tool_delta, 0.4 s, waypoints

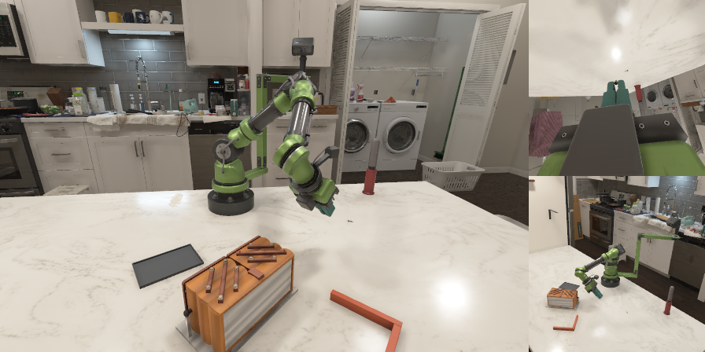R 160 291 585, 49 74 46, -69 1 72, 6. Camera 417, 0 33 94, 100 0 0

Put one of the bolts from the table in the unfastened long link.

R544505433473529461494
